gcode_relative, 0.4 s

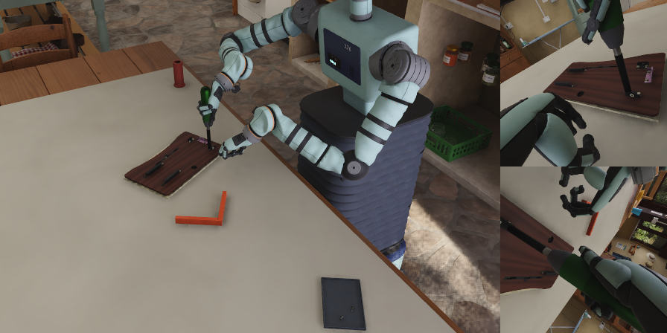R 565 -149 167, 76 -44 -48, 41 90 -18, 0, tips 57 79 66, 17 28 69, 4 21 56. L 497 -30 40, -4 -33 -94, -99 11 0, 4, tips 15 -27 90, 15 -52 92, 5 -36 62. Base. Camera 1100 1189 1003, -39 -70 -59, -88 48 0

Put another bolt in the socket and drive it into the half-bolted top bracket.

T1 G91 G1 X0.3 Y-0.9 Z-2.8
